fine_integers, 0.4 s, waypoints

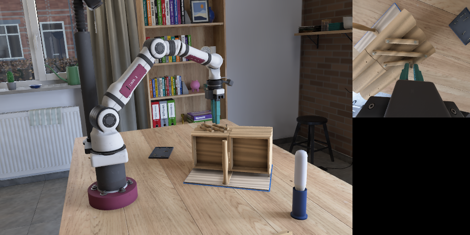R 458 158 191, 0 0 -100, -21 98 0, 13. Camera -18 -1036 523, 24 94 -23, 96 -26 -6
45802,15789,19119,3273,-31231,58,1251

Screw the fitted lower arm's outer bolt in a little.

45842,15745,19287,3070,-31260,45,1242
